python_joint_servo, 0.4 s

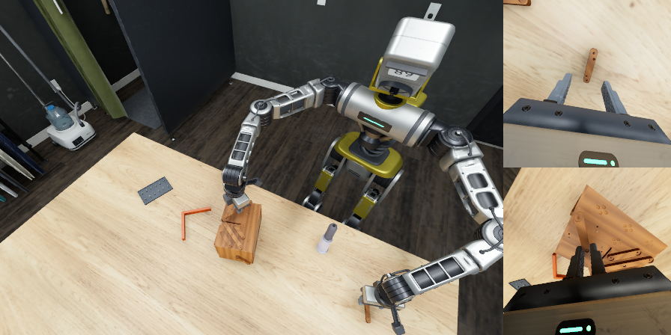R joints 87 27 -93 55 -90 85 -138, 587 -221 169, 0 0 -100, 23 97 0, 13. L joints 78 49 -103 76 -93 66 63, 494 323 44, 0 0 -100, 55 -83 0, 56. Torso joints 426. Base. Camera 867 160 1000, -43 -45 -78, -69 72 -3
right.servo_j([1.514, 0.468, -1.618, 0.962, -1.574, 1.486, -2.414])
right.gripper.move(0.013)
left.servo_j([1.353, 0.851, -1.802, 1.332, -1.625, 1.154, 1.093])
left.gripper.move(0.056)
torso.move(0.426)
base.move(0.000, 0.000, 0.000)

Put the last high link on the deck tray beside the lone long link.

right.servo_j([1.512, 0.468, -1.619, 0.961, -1.575, 1.484, -2.423])
right.gripper.move(0.000)
left.servo_j([1.353, 0.851, -1.802, 1.333, -1.626, 1.153, 1.093])
